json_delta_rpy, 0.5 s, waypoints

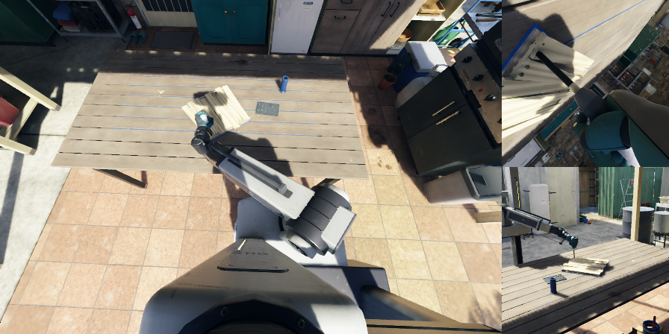R 585 396 156, 85 -51 -11, 47 84 -27, 0, tips 34 65 102, 19 31 73, 6 29 74, -8 26 69, -20 27 68. Base. Camera 9 174 884, 36 1 -93, 3 -100 0

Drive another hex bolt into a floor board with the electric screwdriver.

{"arm": {"position": {"x": -0.2, "y": 0.7, "z": 0.5}, "rotation": {"roll": 0.3, "pitch": -0.1, "yaw": -0.3}, "thumb": {"thumb_x": -2.8, "thumb_y": 2.9, "thumb_z": -1.3}, "index": {"index_x": 1.7, "index_y": -1.9, "index_z": -9.2}, "middle": {"middle_x": 0.1, "middle_y": 0.0, "middle_z": -1.3}, "ring": {"ring_x": -2.0, "ring_y": 3.0, "ring_z": -16.0}, "little": {"little_x": 3.8, "little_y": 0.9, "little_z": -17.0}}, "base": {"forward": 0.0, "left": -0.2, "turn_left": 0.0}}
